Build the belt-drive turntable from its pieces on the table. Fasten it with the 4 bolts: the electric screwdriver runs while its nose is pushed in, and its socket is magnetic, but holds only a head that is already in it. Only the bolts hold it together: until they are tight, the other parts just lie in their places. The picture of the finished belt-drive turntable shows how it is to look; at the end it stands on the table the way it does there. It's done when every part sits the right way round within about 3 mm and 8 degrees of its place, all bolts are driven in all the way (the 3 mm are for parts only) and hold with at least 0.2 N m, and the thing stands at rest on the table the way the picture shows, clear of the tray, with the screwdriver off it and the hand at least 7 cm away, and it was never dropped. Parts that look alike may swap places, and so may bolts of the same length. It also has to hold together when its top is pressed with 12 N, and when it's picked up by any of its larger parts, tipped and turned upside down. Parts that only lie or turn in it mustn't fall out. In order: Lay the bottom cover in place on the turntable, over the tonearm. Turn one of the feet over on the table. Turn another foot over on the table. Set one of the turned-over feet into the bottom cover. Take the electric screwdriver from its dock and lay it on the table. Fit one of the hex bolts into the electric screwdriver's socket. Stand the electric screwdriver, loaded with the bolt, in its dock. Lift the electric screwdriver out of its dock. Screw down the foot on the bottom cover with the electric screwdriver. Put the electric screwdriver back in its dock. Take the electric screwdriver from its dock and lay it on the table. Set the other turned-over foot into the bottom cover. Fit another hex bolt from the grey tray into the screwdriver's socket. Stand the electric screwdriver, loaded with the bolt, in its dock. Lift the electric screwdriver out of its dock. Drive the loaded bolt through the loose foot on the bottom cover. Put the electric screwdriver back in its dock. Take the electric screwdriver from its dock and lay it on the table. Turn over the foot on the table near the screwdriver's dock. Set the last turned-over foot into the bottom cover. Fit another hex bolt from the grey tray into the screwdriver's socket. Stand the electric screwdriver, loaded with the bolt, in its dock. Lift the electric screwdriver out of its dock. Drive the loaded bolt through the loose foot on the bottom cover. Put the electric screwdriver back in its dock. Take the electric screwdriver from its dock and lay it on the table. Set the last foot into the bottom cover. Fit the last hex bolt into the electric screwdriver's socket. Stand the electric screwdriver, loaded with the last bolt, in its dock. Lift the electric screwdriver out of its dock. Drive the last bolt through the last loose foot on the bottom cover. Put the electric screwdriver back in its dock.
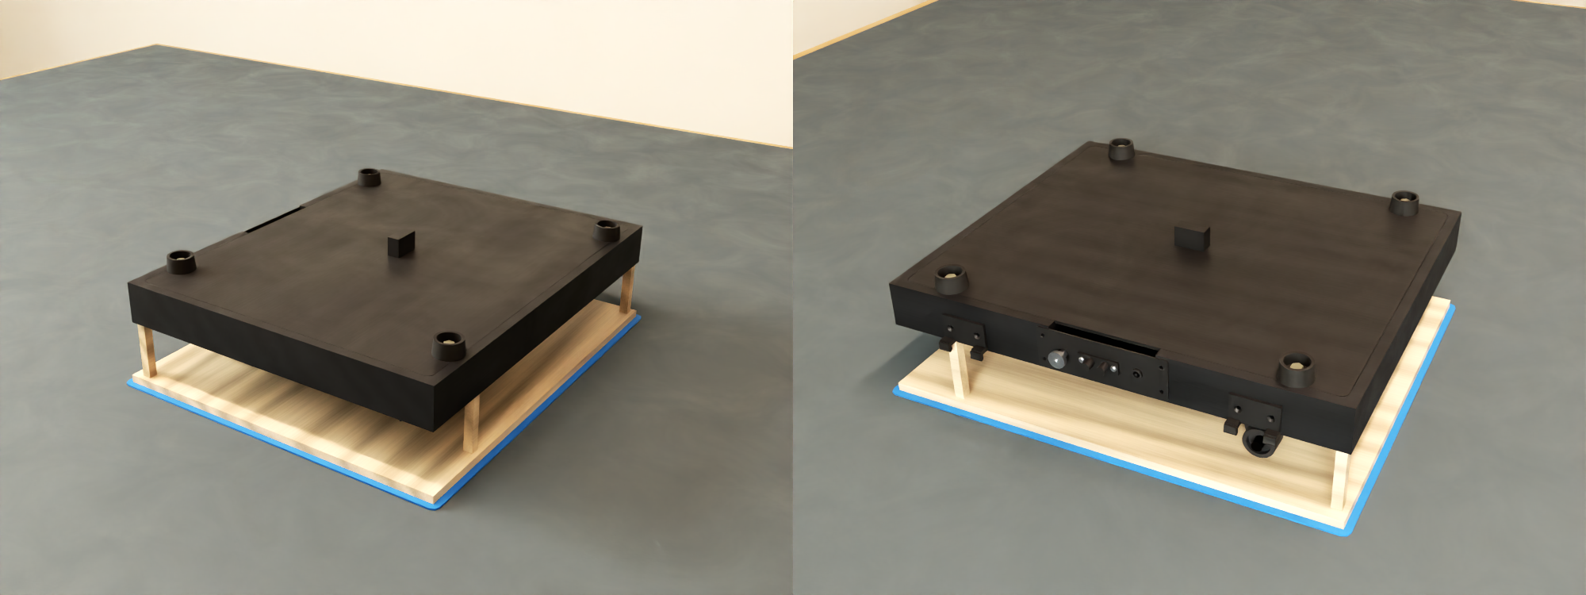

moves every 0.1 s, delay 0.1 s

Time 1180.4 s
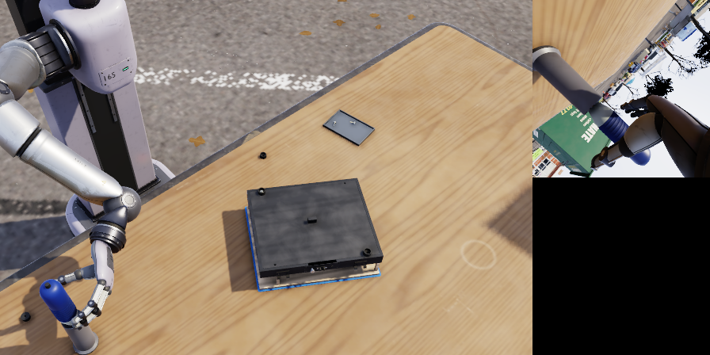C550 R418716361422513438562503422080t513490603i517586605m503590606r489590602e380665431

hold
hold
hold
hold
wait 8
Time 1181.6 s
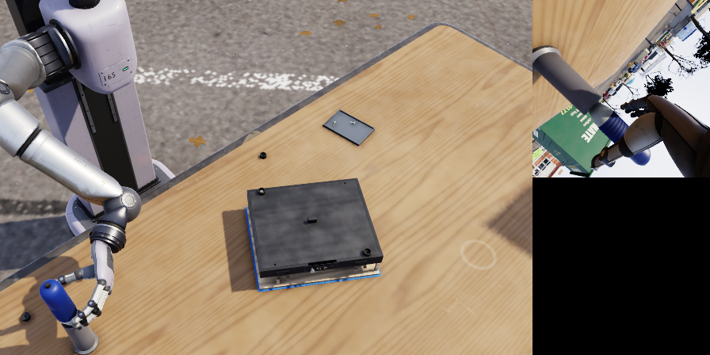C550 R418716361422513438562503422080t513490603i517586605m503590606r489590602e380665431

hold
hold
hold
hold
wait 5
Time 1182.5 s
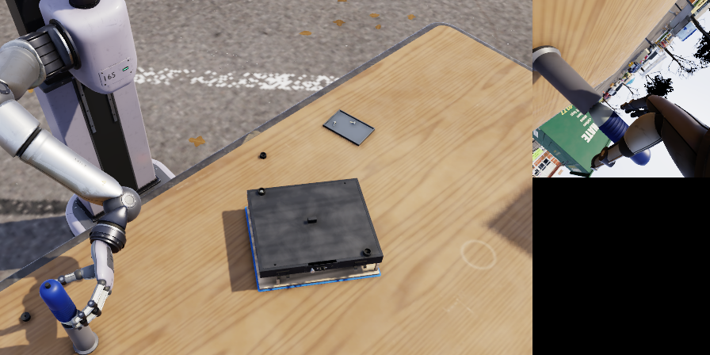C550 R418716361422513438562503422080t513490603i517586605m503590606r489590602e380665431

hold
hold
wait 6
R498500500502500501500
R496502498505499502500
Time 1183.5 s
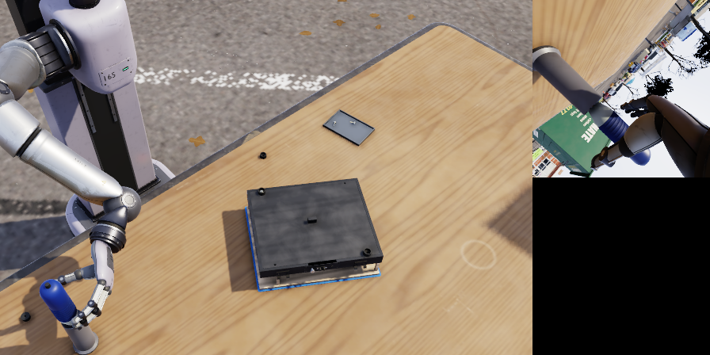C550 R418716361422513438562503422080t513490603i517586605m503590606r489590602e380665431

R492504495509498503500
R490506493512497504500
R488507491515497505500
R487509490518496506500
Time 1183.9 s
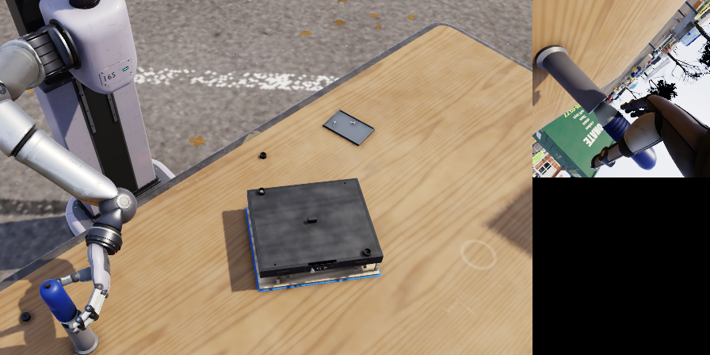C550 R416718360423516438563512424080t513490603i517586605m503590606r489590602e377664431

R487509490518496506500
R488509491517496506500
R489507492515497505500
R491506493513497504500
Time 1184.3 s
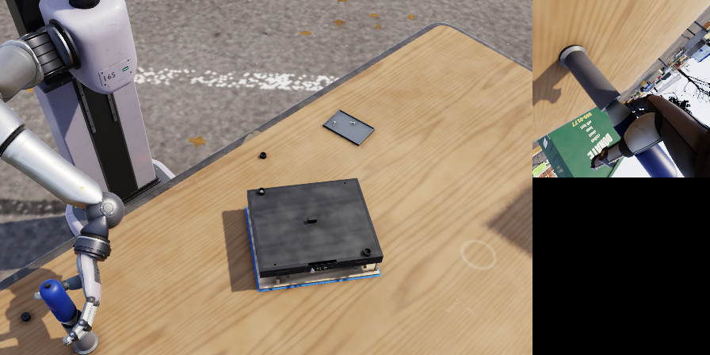C550 R412721356424523439565530430080t513490603i517586605m503590606r489590602e374664432

R493504494510498503500
R494504495508498502500
R495503496506499502500
R496502498505499502500
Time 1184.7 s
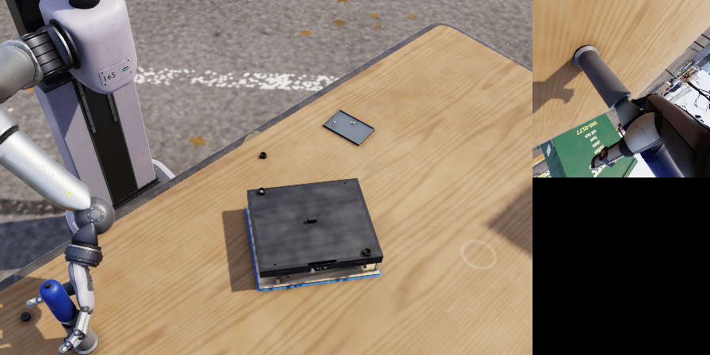C550 R410723354424526440565540435080t513490603i517586605m503590606r489590602e373664431

R498501499
hold
hold
hold
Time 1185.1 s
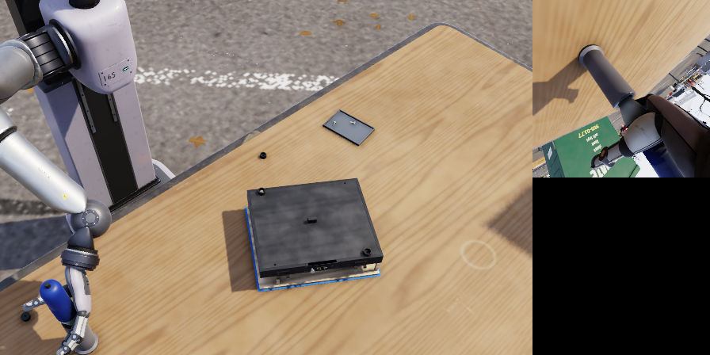C550 R409724353424527441565543437080t513490603i517586605m503590606r489590602e373664431

hold
hold
hold
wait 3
Rt502504501i501491502m500496500
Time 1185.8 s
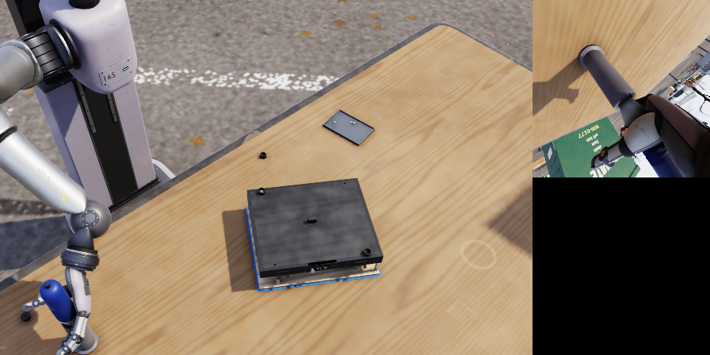C550 R409724353424527441565543437080t513490603i517586605m503590606r489590602e373664431

Rt507518503i501463495m500478497r500486501
Rt514547496i500448472m501449476r501453490
Rt513551488i499462449m501451457r502443464
Rt509542483i500489456m501472456r502460451
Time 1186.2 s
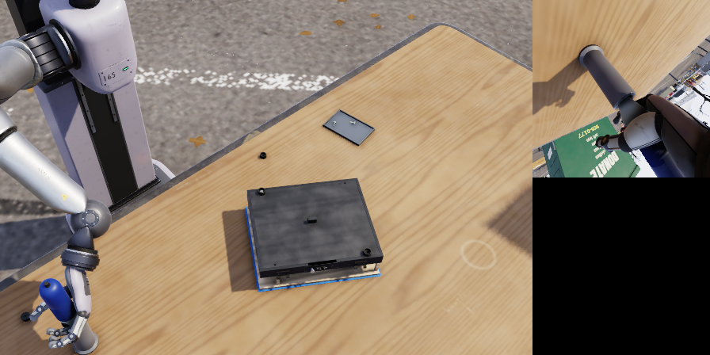C550 R409724353424527441565543437000t525530602i517533578m504541583r490544591e373664431

Rt502522486i500501477m500493475r501487459
Rt501512490i500503484m500499482
Rt500510491i500504483m500500482r500502484
Rt500510491i500506480m500501481r501503483
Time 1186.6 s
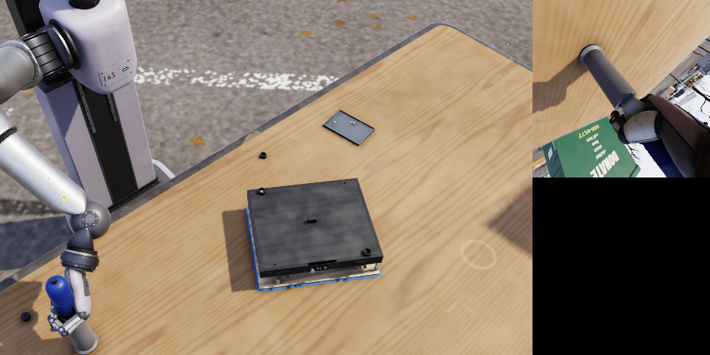C550 R409724353424527441565543437000t530548590i517533569m504534569r491530565e373665431

Rt499511492i500505481m500501480r501503481
Rt498510493i501508478m501502479r500504480
Rt499510492i501506479m501503478r500505480
R501495502t499510493i501507478m500504477r500506479
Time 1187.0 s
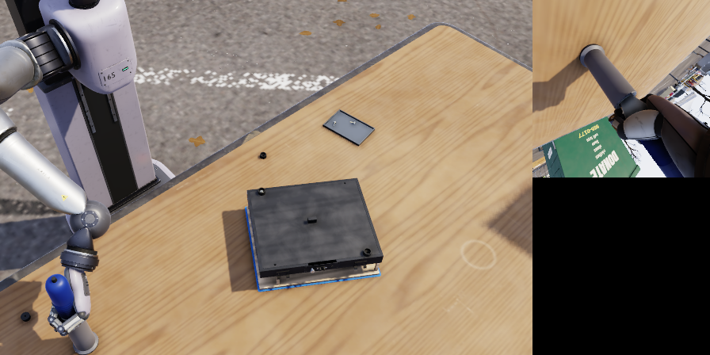C550 R409724353424527441565543437000t529550586i517532569m505533568r492529564e373664431

R501489502m500505477r500507478
R501479502t499511493i500506478m500505476e493495503
R500466502i500507479r500507477
R499453502t498512493i500507476m500505475
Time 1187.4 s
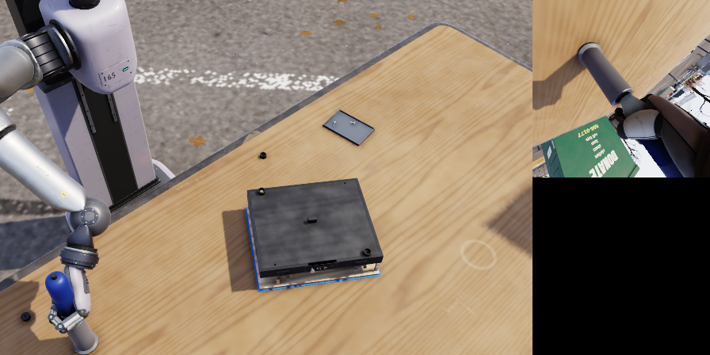C550 R409720353424527440565543437000t529551586i517532569m504533568r492529563e372663432

R499442502r500507476
R501438501t498513492i499505476m500505474e490481510
R501441501t498513492r500508475
R501450501t498514492m501505473r500506476
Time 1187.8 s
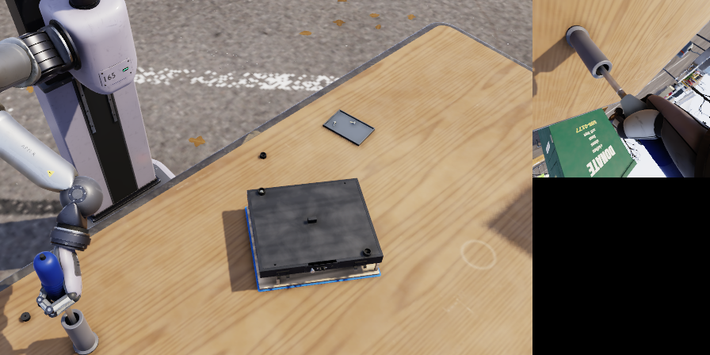C550 R409703353424527440565543437000t529551586i517532568m504532567r492528563e369657435

R500462502i499505475r500507475
R500472502m501504474r500508474
R500483503r500506475
Ri499505474m500504475
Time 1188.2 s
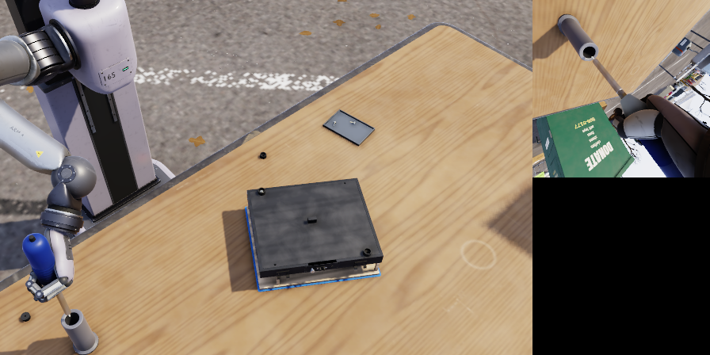C550 R409693353424527441565543437000t529551588i517532568m505532567r492527563e368654437

Rt498514491m500504474
R500497502501500499500
Rm500504475
Rm501504474
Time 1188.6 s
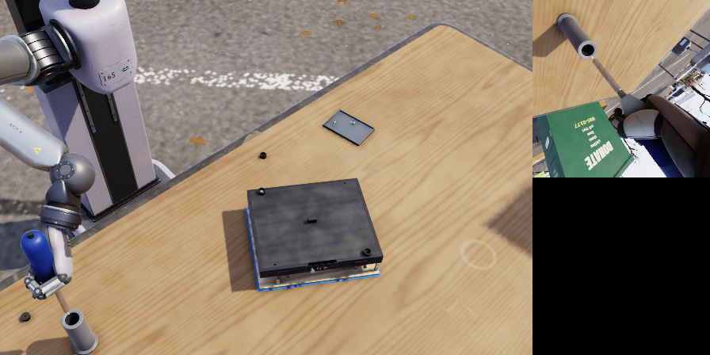C550 R409693353424527441565543437000t529551588i517531568m504532567r492527563e368654437

hold
Rm501504475
Rm500504474
hold
Rm500504475
Rm500504474
Rt498513491i499506474
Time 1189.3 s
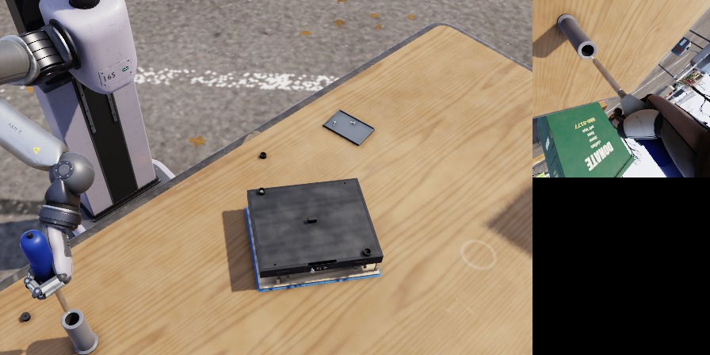C550 R409693353424528441565543437000t529551587i517531568m504532567r492527563e368654437

Rm500504475
Rt498513492m501504474
hold
Rm501504475
Rm500504474
hold
Rm500504475
Rm501504474
Rt498513492
Rm501504475
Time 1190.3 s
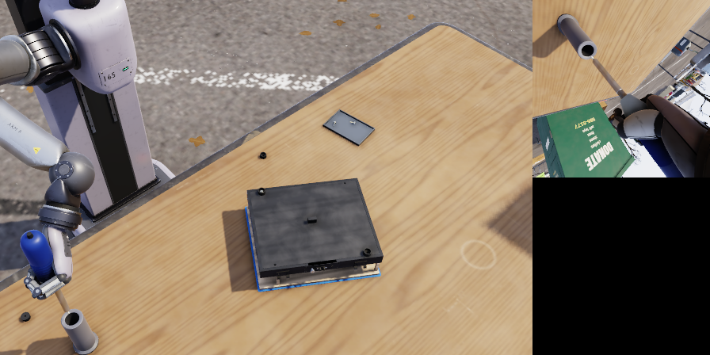C550 R409693353424528441565543437000t529551588i517531568m504531567r492527563e368654437

Rm500504474
hold
Rm500504475
Rm500504474
hold
Rm501504475
Rm501504474
hold
Rm500504475
Rm500504474
hold
Rm501504475
Rm501504474
hold
Rm500504475
Rm500504474
hold
Rm500504475
Rm501504474
hold
Rm501504475
Rm500504474
hold
Rm500504475
Rm501504474
hold
Rm501504475
Rm500504474
hold
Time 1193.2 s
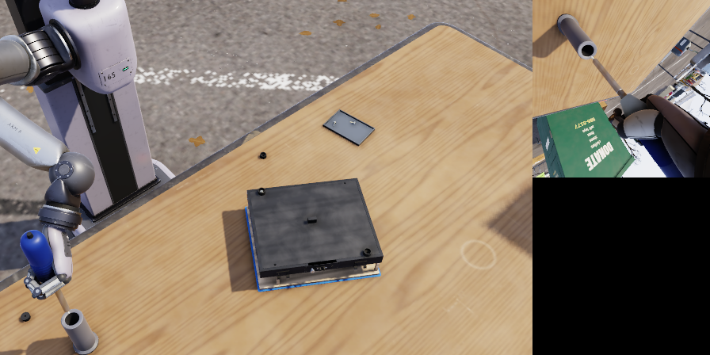C550 R409693353424528441565543437000t529551588i517531568m504531567r492527563e368654437

Rm500504475
Rm501504474
hold
Rm501504475
Rm500504474
hold
Rm500504475
Rm501504474
hold
Rm501504475
Rm500504474
hold
Rm500504475
Rm501504474
Ri498506474
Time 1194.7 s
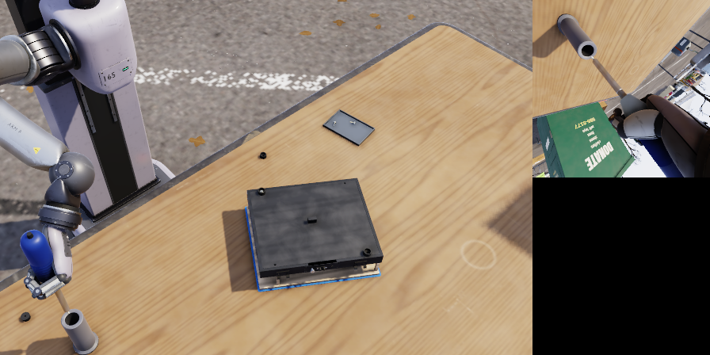C550 R409693353424528441565543437000t529551588i516531568m505531567r492527563e368654437

Rm501504475r501507475
Rm500504474
hold
Ri499506474m500504475
Rm501504474r500507475
hold
Rm501504475
Rm500504474
Rt499513492
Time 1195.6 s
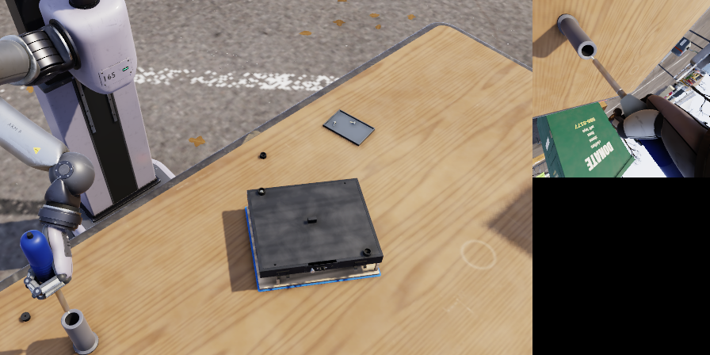C550 R409693353424528441565543437000t530551588i516531568m504531567r492527563e368654437

Rm500504475
Rm501504474
hold
Rm501504475
hold
Ri500507475m500504474
hold
Rm500504475
hold
Rm501504474
Rm501504475
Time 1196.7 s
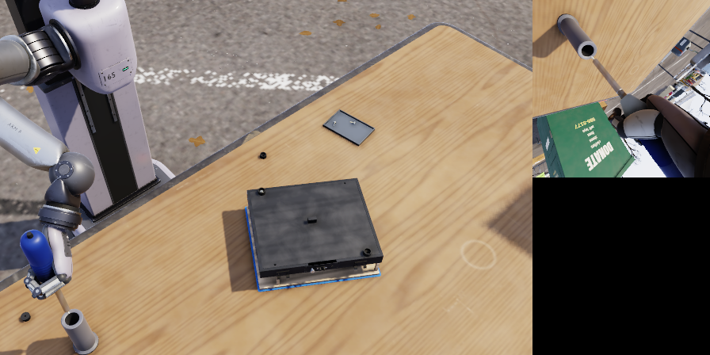C550 R409693353424528441565543437000t530550588i517531568m504531567r492527563e368654437

hold
Rm501504474r499507475
Rm500504475
hold
Rm500504474
hold
Rr500507475
Rm501504475
Rm501504474
Rm501504475
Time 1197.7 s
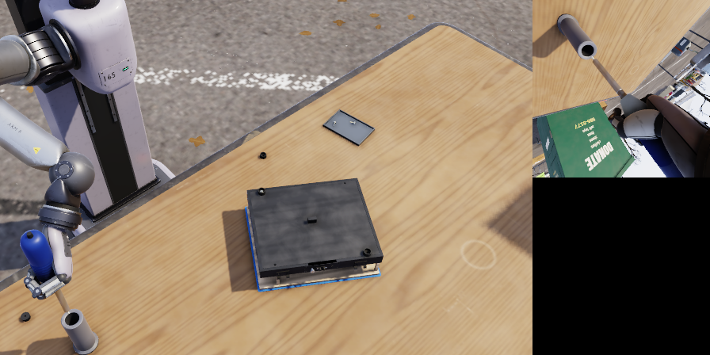C550 R409693353424528441565543437000t530550588i517531568m505531567r492527563e368654437

Rm501504474
Rm500504475
Rm500504474
Rm500504475
Ri499507475m501504474
Rm501504475
Rm501504474r501507475
Rm501504475
Rm500504474
Rm500504475
Rm500504474r500507475
Rm501504475
Rm501504474
Rm501504475
Rm500504474
Rm500504475
Rm500504474
Rm501504475
Rm501504474
Rm501504475 B502505500
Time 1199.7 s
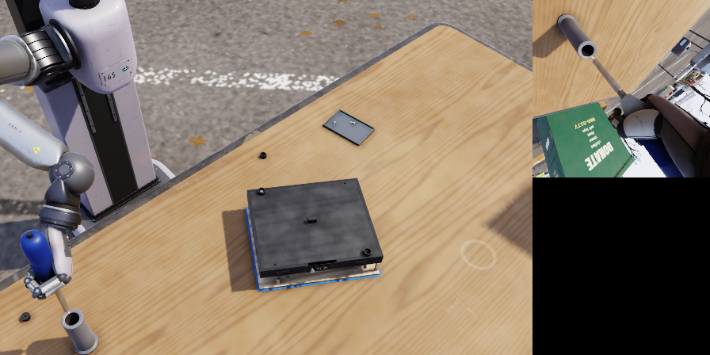C550 R409693353424528441565543437000t530550588i517531568m505531567r492527563e368654437

Rm500504474 B505513500
Rm500504475 B509524500
Rm500504474 B513533500
Rm501504475r499507475 B516541500
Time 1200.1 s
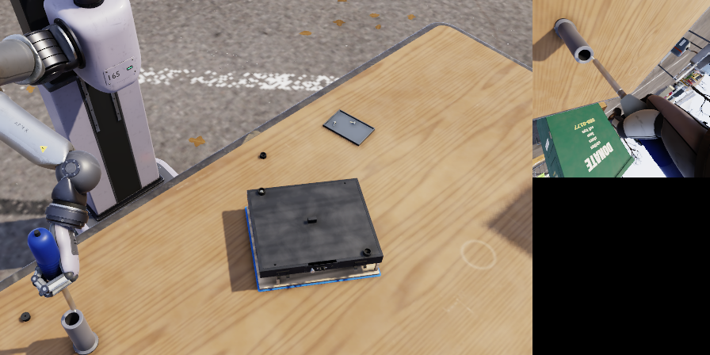C550 R415693356424528441565543437000t530550588i517531568m504531567r492527563e376654440

Rm501504474 B519548499
R501499501m501504475 B522554499
Rm501504474r500507475 B524560500
Rm501504475 B525564500
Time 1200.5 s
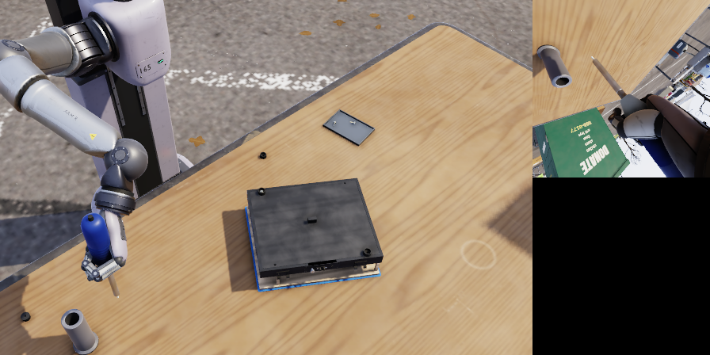C550 R435693363424528441565543437000t530550588i517531568m505531567r492527563e398654448

Rm500504474 B526567500
Rm500504475 B527568499
Rm500504474 B527568499
Rm501504475 B526566499
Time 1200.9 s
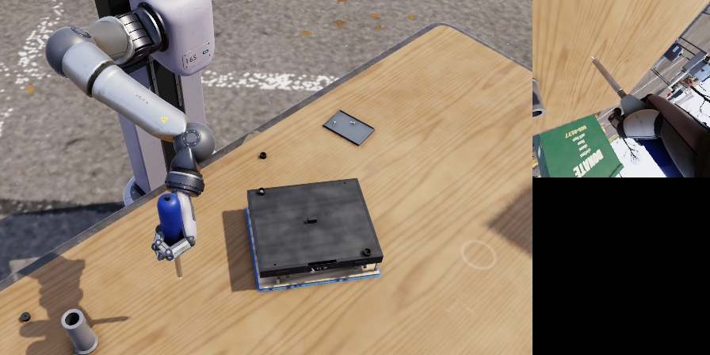C550 R463693373424528441565543437000t530550588i517531568m504531567r492527563e426654458

Rm501504474 B525563500
Rm501504475 B523560500
Rm501504474 B521555500
Rm500504475 B519548500
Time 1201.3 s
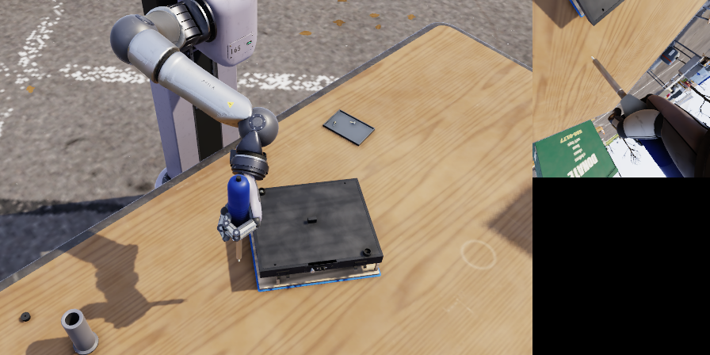C550 R489693383424528441565543437000t530550588i517531568m505531567r492527563e451654467

Rm500504474 B516540500
Rm500504475 B513533500
Rm501504474 B510524499
Ri500507475m501505475 B506514499
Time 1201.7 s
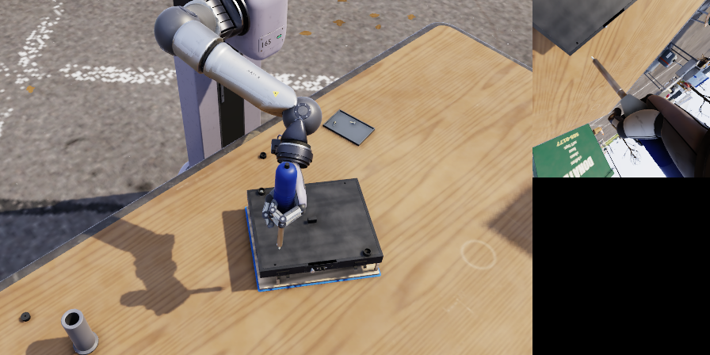C550 R505693389424528441565543437000t530550588i517531568m504531567r492527563e465654473

Rm501504474r501507475
Rm501504475
Rm501504474
Rm500505475
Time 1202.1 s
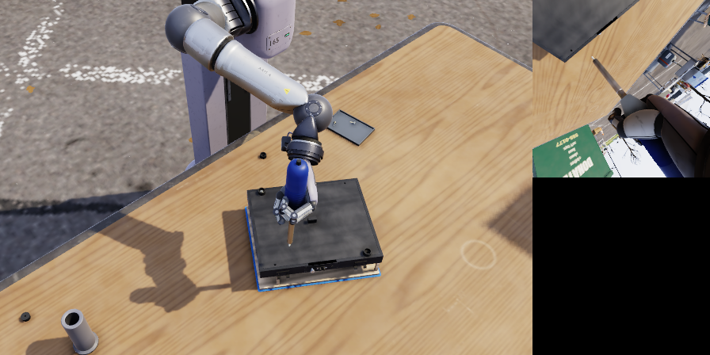C550 R506693389424528441565543437000t530551588i517531568m505531567r493527563e466654473

Rm500504474r500507475
Rm500505475
Ri499507475m501504474
Rm501505475
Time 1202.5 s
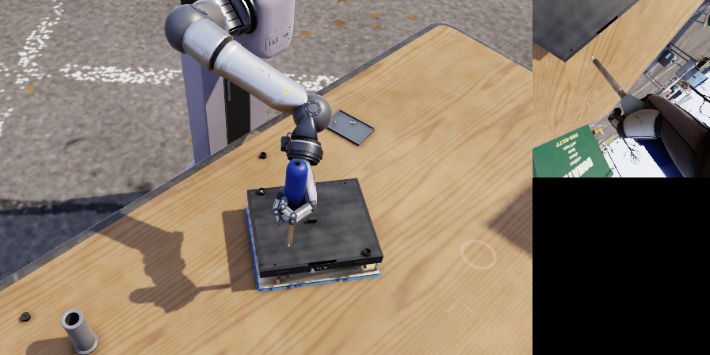C550 R507693389424528441565543437000t530551588i517531568m505531567r492527563e466654473

Rm501504474
Rm500505475
Rm500504474
Rm500505475
Rm501504474
Rm501505475
hold
Rr499507475
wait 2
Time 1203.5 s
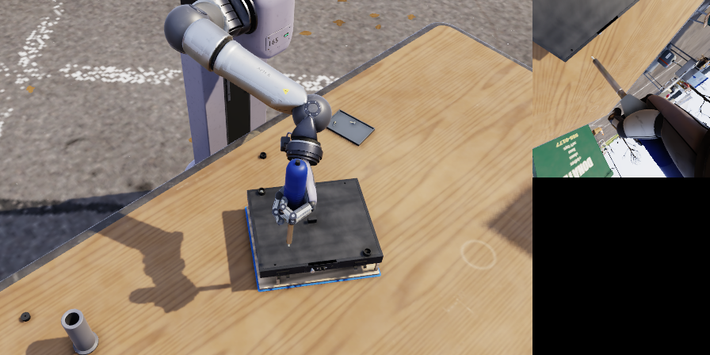C550 R507693389424528441565543437000t530551588i517531568m505531567r492527563e466654473

R503498502m500504474
R509499503m500505475
R519500505m500504474r500507475
R531502506m501505475
R543503508501499499500
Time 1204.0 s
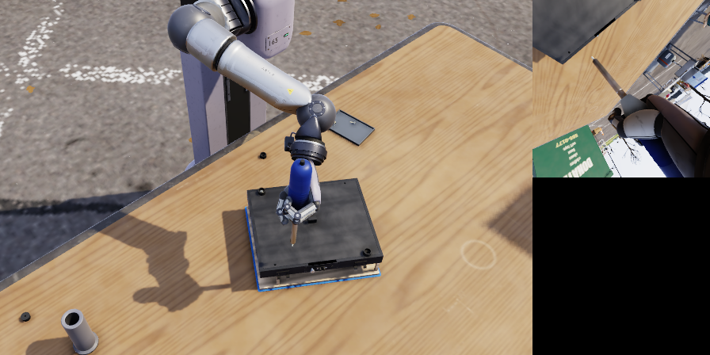C550 R511693390424528441564543437000t530551588i517531568m504531567r492527563e470654473

R554504510
R562504513e551508499
R565505514501499499500
R564506514
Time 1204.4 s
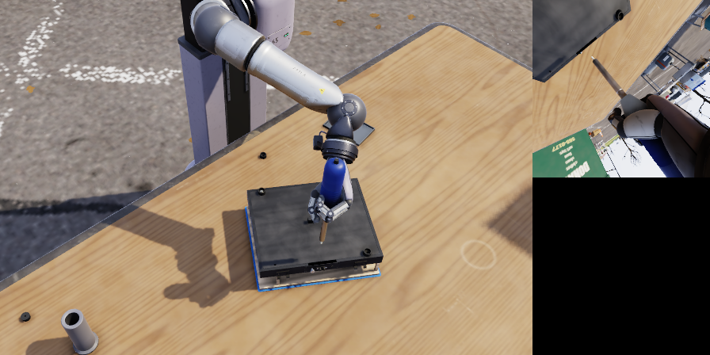C550 R528695393424528441565543438000t530551588i517531568m505531567r492527563e485655473

R561507512502499499500
R555508511
R547510509
R537513507r501507475
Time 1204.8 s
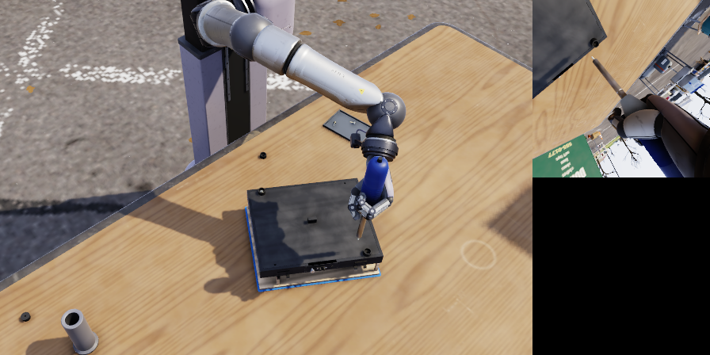C550 R545698396425529441565544439000t530551588i517531568m505531567r492527563e501661475

R524515505
R513514503500499499500t499513492
hold
R502504502
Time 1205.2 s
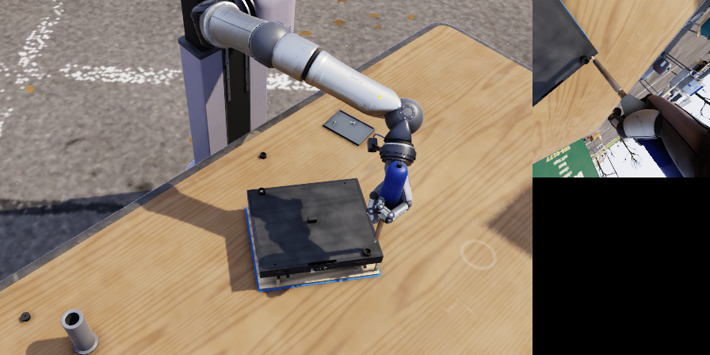C550 R551703396425530441566544439000t531551588i517531568m505531567r493527563e507665476

Rt498511493
Rm500505474r500507475
Rm500505475
Rm500505474
Rm500505475
hold
Rt497511494
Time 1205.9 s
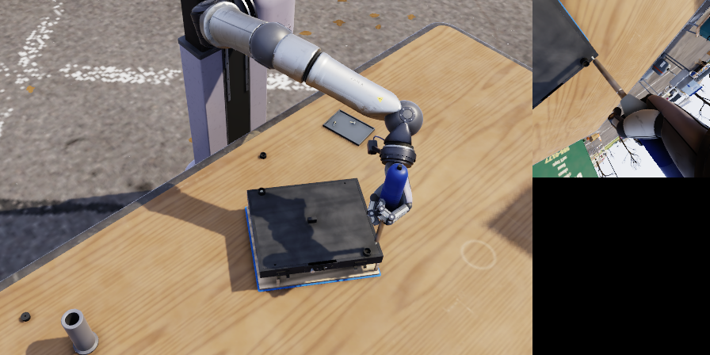C550 R552703396425530441566544439000t531551588i517531568m504531567r492527563e507665476

hold
Rm501505475
hold
hold
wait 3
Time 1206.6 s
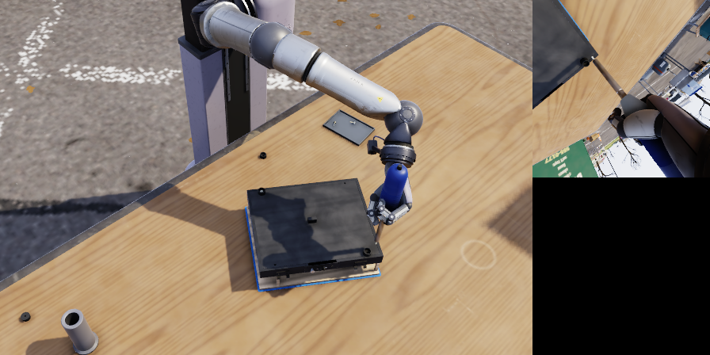C550 R552703396425530441566544439000t530550588i517531568m504531567r492527563e507665476

Rr499507475
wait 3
Ri500507475
Rr500507475
hold
Rm501505474
Rm501505475
Rm501505474
Rm501505475
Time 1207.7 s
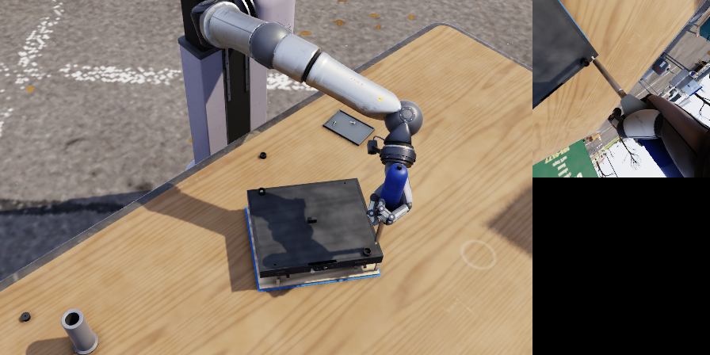C550 R552703396425530441566544439000t530551588i517531568m505531567r492527563e507665476

Rt498511493m501505474r501507475
Rm501505475
Rm500505474
Rm500505475
Rm500505474
Ri499507475m501505475
Rm501505474
Rm501505475
Rr500507475
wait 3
Rm500505474
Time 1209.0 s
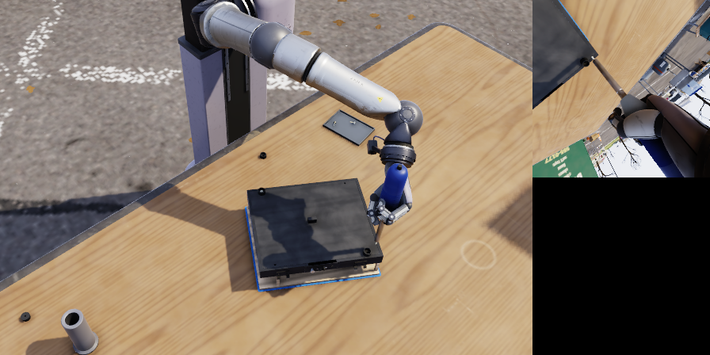C550 R552703396425530441566544439000t530551588i517531568m505531567r492527563e507665476

Rm500505475
Rt499511494m500505474
Rm501505475
Rm501505474
Rm501505475
Rt498511493
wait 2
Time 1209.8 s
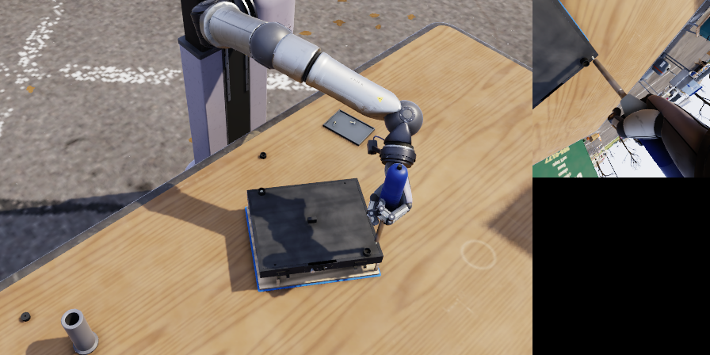C550 R552703396425530441566544439000t531550588i517531568m505531567r492527563e507665476

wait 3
Rr499507475
hold
Rm500505474
Rm500505475
Ri500507474m500505474
Rt497511494m501505475
Ri499506475r500508475
Ri499506476
Ri499506475m501505474
Ri499506476m501505475
Ri499506475
Ri499506476
Ri499506475r501508475
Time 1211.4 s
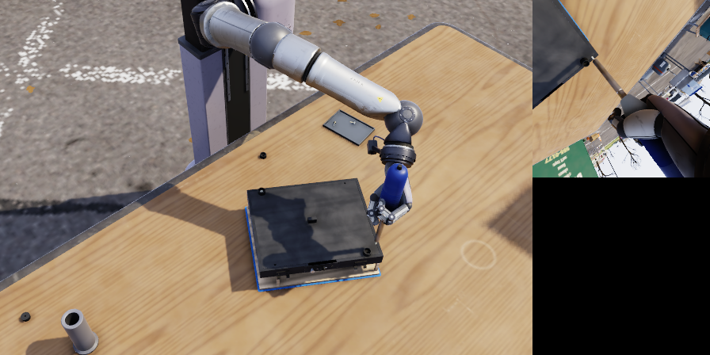C550 R552703396425530441566544439000t530550588i517531568m505531567r493527563e507665476

Ri499506476
Ri499506475m500505474
Ri499506476m500505475
Ri499506475m500505474
Ri499506476m501505475
Ri499506475
Ri499506476
Rt498511493i499506475r500507475
Ri499506476
Ri499506475
Ri499506476
Ri499506475
Ri499506476
Ri499506475m500505474
Ri499506476m500505475
Ri499506475m500505474r499507475
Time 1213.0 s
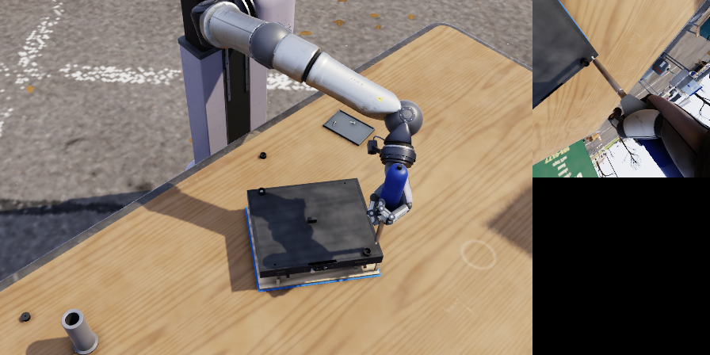C550 R552703396425530441566544439000t530551588i517531568m504531567r492527563e507665476

Rm501505475
hold
hold
Rm501505474
Rm501505475
Rm501505474r500508475
Rm501505475
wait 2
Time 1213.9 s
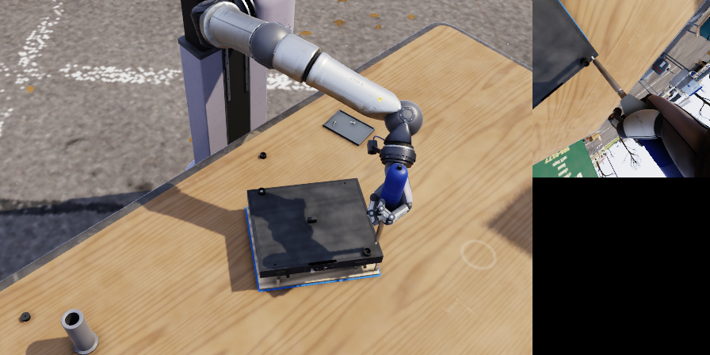C550 R552703396425530441566544439000t530551588i517531568m505531567r492527563e507665476

Rr501508475
hold
Rt499510494m500505474
Ri500506476m500505475
Ri500506475m500505474
Rm501505475
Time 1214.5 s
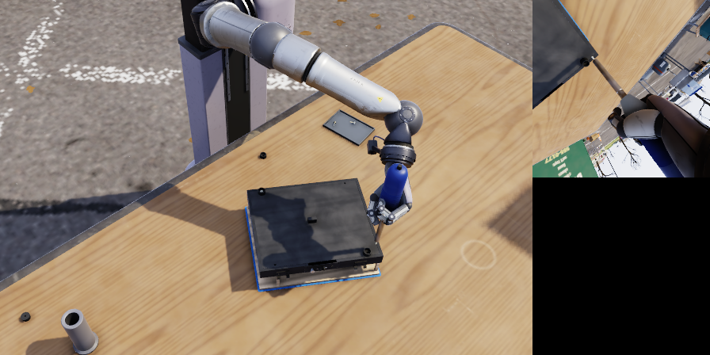C550 R552703396425530441566544439000t531551588i517531568m504530567r493527563e507665476

hold
Ri499506476r500508475
Ri499506475
Ri499506476
Ri499506475
Ri499506476r499508475
